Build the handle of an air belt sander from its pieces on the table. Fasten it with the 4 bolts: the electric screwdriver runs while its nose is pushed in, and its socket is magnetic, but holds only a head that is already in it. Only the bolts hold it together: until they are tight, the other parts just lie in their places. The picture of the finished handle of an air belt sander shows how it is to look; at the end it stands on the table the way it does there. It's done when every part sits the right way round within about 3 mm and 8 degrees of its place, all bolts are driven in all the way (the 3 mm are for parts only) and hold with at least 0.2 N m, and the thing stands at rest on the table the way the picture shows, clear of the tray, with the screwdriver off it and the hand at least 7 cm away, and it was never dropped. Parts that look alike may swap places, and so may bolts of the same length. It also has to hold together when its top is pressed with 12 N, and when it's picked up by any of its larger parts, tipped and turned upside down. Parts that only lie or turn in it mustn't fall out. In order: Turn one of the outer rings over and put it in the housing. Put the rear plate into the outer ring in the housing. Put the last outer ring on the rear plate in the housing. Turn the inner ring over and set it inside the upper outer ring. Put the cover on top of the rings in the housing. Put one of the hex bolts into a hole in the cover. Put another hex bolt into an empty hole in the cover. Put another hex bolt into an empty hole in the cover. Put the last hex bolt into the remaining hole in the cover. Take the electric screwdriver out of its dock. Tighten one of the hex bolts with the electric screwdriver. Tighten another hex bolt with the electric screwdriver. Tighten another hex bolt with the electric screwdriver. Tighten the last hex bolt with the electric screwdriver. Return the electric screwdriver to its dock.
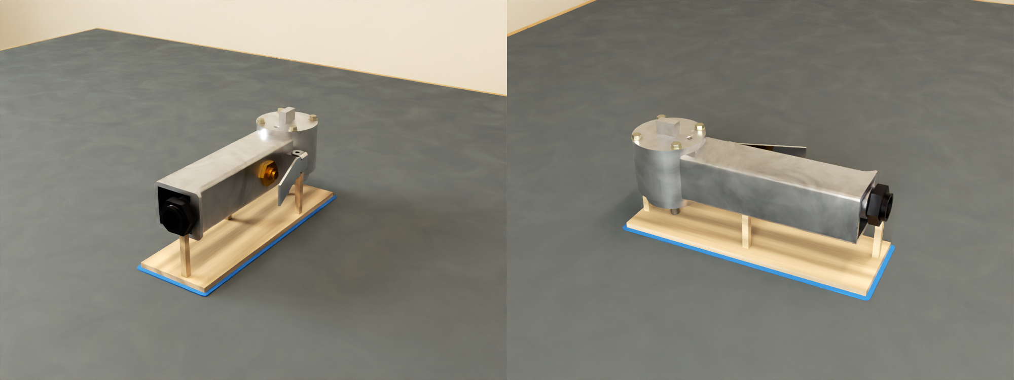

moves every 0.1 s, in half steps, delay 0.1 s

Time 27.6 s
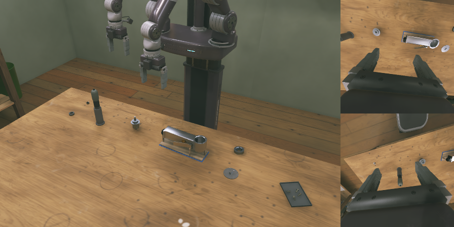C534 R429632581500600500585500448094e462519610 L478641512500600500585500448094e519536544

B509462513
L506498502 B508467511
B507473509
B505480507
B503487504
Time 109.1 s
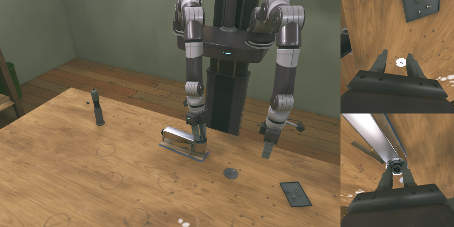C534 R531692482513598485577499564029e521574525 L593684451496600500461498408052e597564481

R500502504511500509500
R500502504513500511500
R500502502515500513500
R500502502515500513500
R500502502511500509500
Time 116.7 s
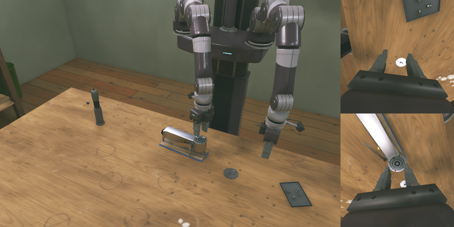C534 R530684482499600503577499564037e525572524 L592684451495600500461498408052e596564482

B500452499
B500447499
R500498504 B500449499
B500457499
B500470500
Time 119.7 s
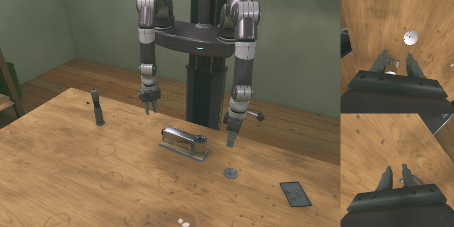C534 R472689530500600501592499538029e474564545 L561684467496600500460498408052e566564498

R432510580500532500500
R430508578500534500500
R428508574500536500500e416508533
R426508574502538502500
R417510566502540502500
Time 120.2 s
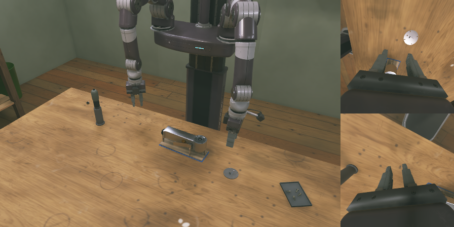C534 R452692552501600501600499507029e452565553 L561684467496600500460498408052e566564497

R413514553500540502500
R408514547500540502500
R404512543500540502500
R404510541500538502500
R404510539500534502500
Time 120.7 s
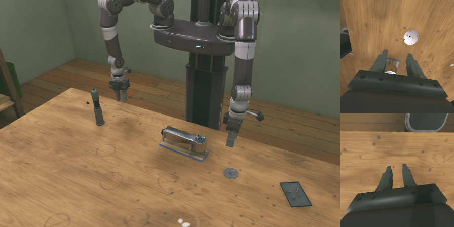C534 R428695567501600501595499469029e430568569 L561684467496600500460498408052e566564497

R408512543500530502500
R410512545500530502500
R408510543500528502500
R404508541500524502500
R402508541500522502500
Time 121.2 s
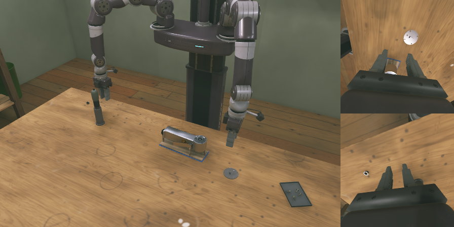C534 R402699579501600500582499443029e417574586 L561684467496600500460498408052e566564497

R402510543500520502500
R412516541500518502500
R426522532500514502500
R447526521500508502500
R471528512500504502500
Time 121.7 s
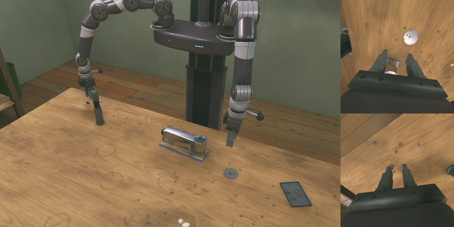C534 R378703589501600500570499429029e410585598 L561684467496600500460498408052e566564497

R486524505
R494514502
R500508500
R500502500500502502500
hold
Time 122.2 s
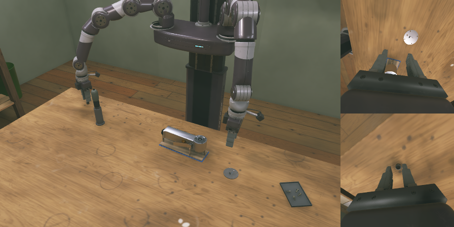C534 R373709591501600500569499428029e410593600 L561684467496600500460498408052e566564497

hold
hold
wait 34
R502500500
R502506500502498500500
R502510500
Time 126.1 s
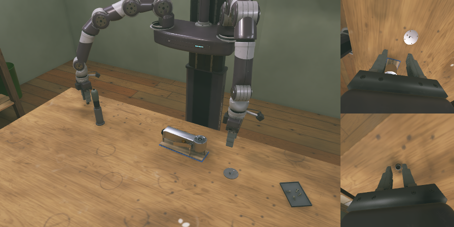C534 R373709591500600500568500427029e410594600 L561684467496600500460498408052e566564497

R502514500
R502512502
R502506502
R500500500
hold
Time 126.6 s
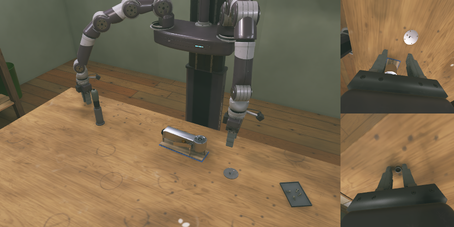C534 R373713591500600501569500428029e411597599 L561684467496600500460498408052e566564497

hold
R502498500500500500471
hold
R502498502
hold
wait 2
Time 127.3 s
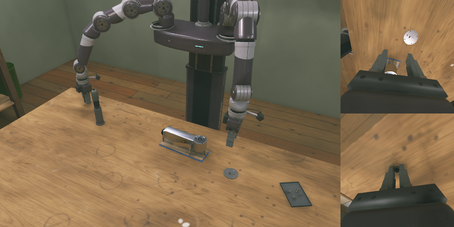C534 R373713591500600501569500428016e411598599 L561684467496600500460498408052e566564497

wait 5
L502498502500500500477
R502492500 L496496506500492500500
R502486500 L489494513500482498500
R500474502 L477490523498470498500
R502460502 L466484534496460498500
R510452497500504500500 L454480538486458501500
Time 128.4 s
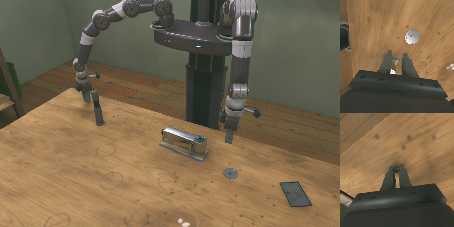C534 R373710590500600501569501428016e410594599 L558683470497600499473498404029e563562498

R522448491498508500500 L446480539476464505500
R523460489498508502500 L457482526476476507500e471486556
R521478489498506504500 L477490515482492507500e496508576
R521484489 L485492515486500507500
R519482489498502504500 L485490513486500507500
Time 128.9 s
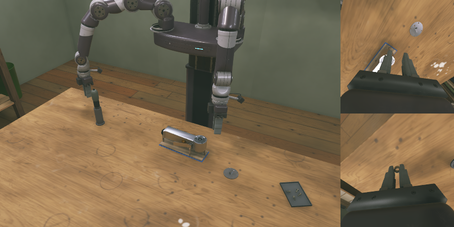C534 R378700588497600499565501424016e411581597 L546679478496598480500480402029e555557511

R519486489498502506500 L485492513486500507500
R519488489498504504500 L485496513486500505500
R521486487496502506500 L485494513486500505500
R527486481495498512500 L479492515482500509500e503510550
R533486480495496516500 L473492517481502513500
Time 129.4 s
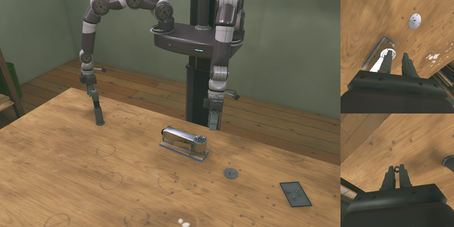C534 R383696585492600498563503423016e413575594 L542677481491594467502467406029e556560529

R533486480493496516500 L471492518481502515500e491498515
R537484474491496519500 L469490518481502515500e486494503
R548480461486490529500e533482472 L463486524481502523500e488494501
R561474451480482539500 L454482533484504533500e492496494
R569468446476478541500 L454482536498508540500e501496478
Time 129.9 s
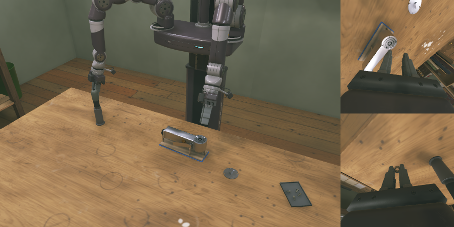C534 R392692577473596489566510426016e419569588 L532674485477583450507450414029e554560534

R571466444472478536500 L458484538514510545500e512496457
R569470446469478524500 L464488540527512547500e521500445
R567472450466476510500e522514497 L466488540533512546500
R572476456466474494500 L468486542536512544500
R574476460467472480500 L472484546540514542500
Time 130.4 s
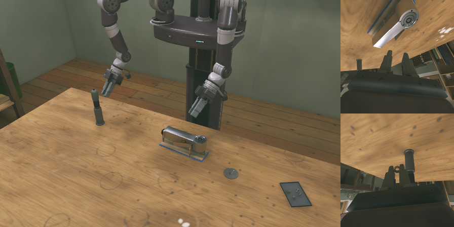C534 R411684562454579459577511437016e428570581 L520669495441573464518468407029e557559524

R572476464468470472500 L472482544540516542500
R572478464470468468500 L470484542542518540500
R574476464472468465500 L470484542544518536500
R576472468472468465500 L472484542546518534500
R579472472474468463500 L474482539546518534500
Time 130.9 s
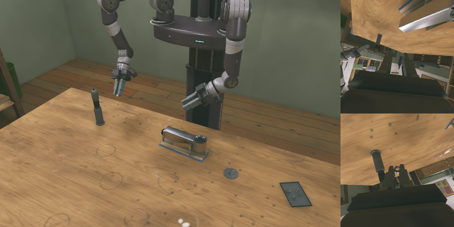C534 R429678553484572432588479458016e425570586 L513665506417555497509508401029e562566513

R579470472478466461500 L476480541546520532500
R579470474480464461500 L478480541548522530500
R579472476482464461500 L476480539548522528500
R577472476484464461500 L474480537543520524500
R575472476486464459500 L472482536537518520500
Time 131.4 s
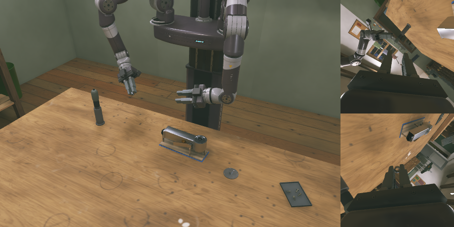C534 R452670543534551421580441496016e423573585 L505660518408520535480554418029e560580507

R573474476488464459500 L468488532527514513500e460538496
R573474478490464458500 L463494528516508507500
R573470480492464458500 L465496524508504506500
R571468482494464460500 L471496520
R563474487496468464500 L481498513
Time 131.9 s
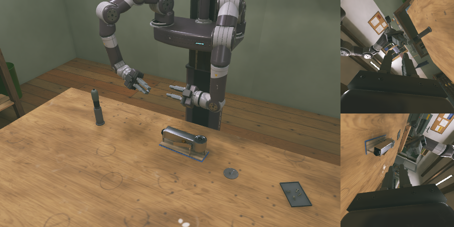C534 R472662536573522435548416525016e427581572 L495657527412501548465568435029e549589507

R553478489498474470500 L488498509
R538484492499482480500 L494498504
R522492495499490488500
R510496499500496494500
hold
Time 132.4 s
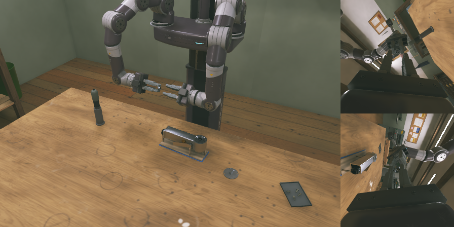C534 R485657532588501453519408534016e435588562 L492657529412501548465568435029e546589509

hold
R500500500500500500500
hold
hold
hold
hold
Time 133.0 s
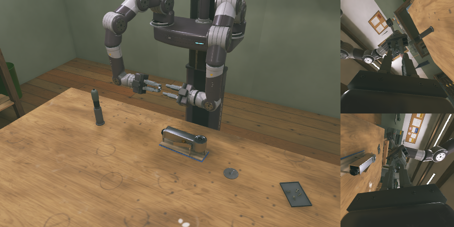C534 R485657532588500453518408534016e435589562 L492657529412501548465568435029e546589509

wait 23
L496498504
L490498507
L485498511
L481498513
L481498513
L485498511500498500500
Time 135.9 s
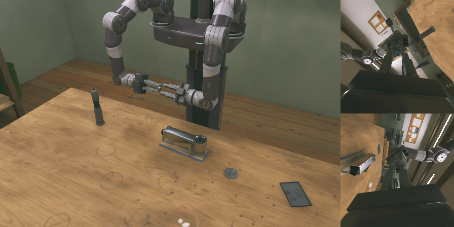C534 R485657532588500453518408534016e435589562 L489657530412501548465568435029e543589510

L490498509
L496498504
R502498502
L500498502
L500498502500500500471
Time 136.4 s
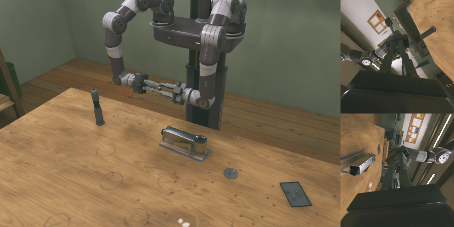C534 R485657532588500453518408534016e435589562 L485657532412501547466568435029e540588511

hold
L502500502
hold
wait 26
R500498502500500500515
R500498502500500500512
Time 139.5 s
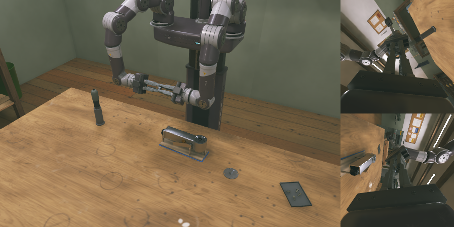C534 R485657532588500453519408534016e435589562 L485657532412501547466568435016e540589511

L502498502
R502498502
hold
R496498504 L506498500
R488498509 L514498495
R479500513 L523498489
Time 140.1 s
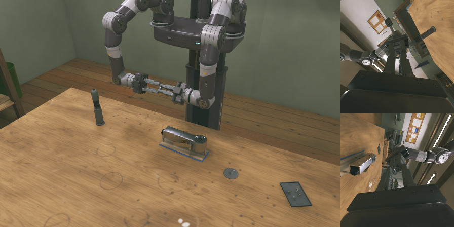C534 R485657533588500453518408534028e435589563 L485657532412501547466568435016e541589511

R469500518500500502500 L529498484500500498500
R461502518500504506500 L535502480498498494500
R457504516503508512500 L535506476495494488500
R456508510505514522500 L529510474493486478500
R458512504508518530500 L523514473492480468500
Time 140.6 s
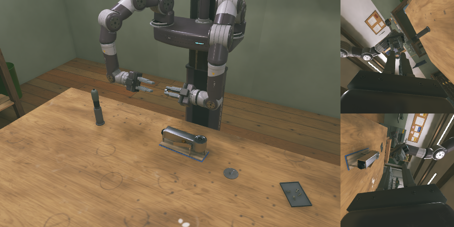C534 R475658537587505450524408532028e428587569 L494658527411506545471568433016e549586508

R458514502510524536500 L518516471490476462500
R456514502512528541500 L516518467490470460500
R454514502514528541500 L516520467490468460500
R454514502516528541500 L518518467488466461500
R454514500516528541500 L520516467488462463500
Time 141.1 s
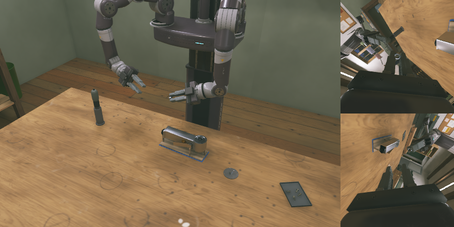C534 R462662537565537434559421514028e425572577 L499663518410540519513565425016e552571509

R454512500516528541500 L522518467488460463500
R452512503516530541500 L522518465488460465500
R452510503516530541500 L520516465488460467500
R452510505516530541500 L520514467486456469500
R452510507516530541500 L524512467484456469500
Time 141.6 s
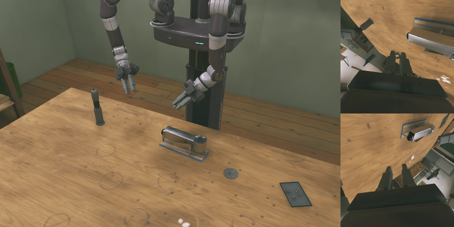C534 R448666538525566429585450483028e431559577 L504668508429568483559545433016e546560517

R452508507516530541500 L526512467488458471500
R452506509518530541500 L528512466495458472500
R454506510520528537500 L530516466507460474500
R461508516522526529500 L532518470519464475500
R469508526527522517500 L537520474533466476500
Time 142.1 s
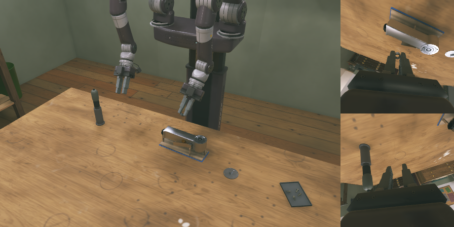C534 R435669540480578441588487453028e443555571 L512672498461582457589522460016e536556525

R480508537532518502500 L539520474541466478500
R488510547535516486500 L539518474543468480500
R495512556539514474500 L537516476543466482500
R497512560540514470500 L535516474537458484500
R499512558536516468500 L533516472529450488500
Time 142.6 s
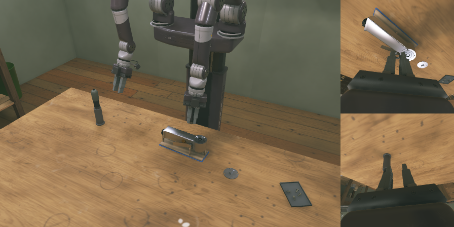C534 R430672552477593472579501439028e444549570 L522678491491598484600509497016e537555518

R499508548530516470500 L532516468520440491500
R498504538523514477500 L528516470512436493500
R497502524515512485500 L521520477504442498500
R497500514510510491500 L515524483498452500500
L511524487498470500500
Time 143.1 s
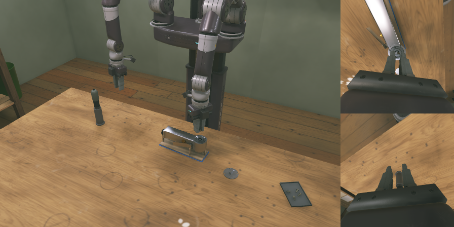C534 R430674564498600499570500429028e438548572 L530684484501600501586499551016e541563509

R500500502 L506522494498486500500
L502518498
L500512500
R500498502
hold
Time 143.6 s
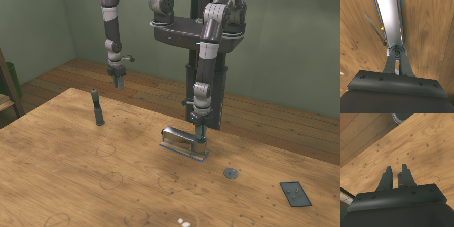C534 R429675565500600500568500427028e438548572 L531690482501600500577499563016e541568508

hold
hold
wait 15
L502500502494500494500
L502502502487500489500
L500502502483500487500
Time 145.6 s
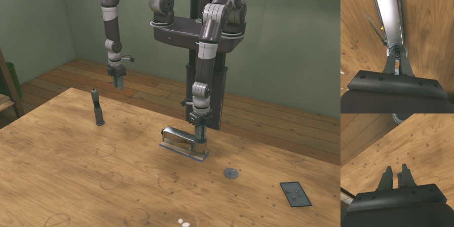C534 R429675565500600500568500427028e437548572 L531690482504600497577499563016e541568508

L500500502481500485500
L502500502481500485500
L502500500481500485500
L502502500487500491500
L500504500494500496500
